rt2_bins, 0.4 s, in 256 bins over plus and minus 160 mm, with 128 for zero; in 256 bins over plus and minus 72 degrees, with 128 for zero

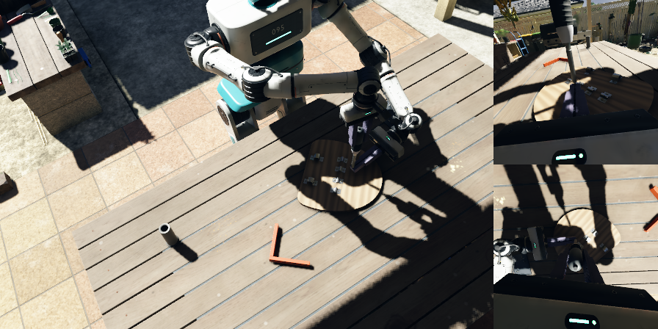R 535 39 224, 0 0 -100, -20 -98 0, 31. L 530 51 48, 0 -97 -26, -100 0 0, 2. Base. Camera 1113 -584 1287, -54 21 -81, 51 85 -12

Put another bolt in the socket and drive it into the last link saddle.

0 128 130 128 129 128 201 212 128 128 128 128 128 128 255 128 128 128
